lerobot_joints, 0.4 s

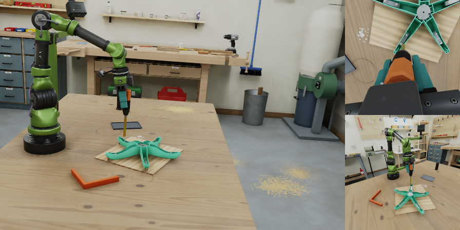R joints 45 -6 49 119 -12 66 -18, 329 43 206, 15 1 -99, 4 -100 -1, 36. Camera 527 -1404 626, 1 95 -30, 100 2 7
{"j1.pos": 44.7, "j2.pos": -6.3, "j3.pos": 49.3, "j4.pos": 118.9, "j5.pos": -12.3, "j6.pos": 66.4, "j7.pos": -18.2, "grip.pos": 38}

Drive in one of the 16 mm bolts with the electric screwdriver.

{"j1.pos": 46.2, "j2.pos": -6.4, "j3.pos": 52.0, "j4.pos": 118.8, "j5.pos": -15.5, "j6.pos": 66.7, "j7.pos": 1.8, "grip.pos": 27}
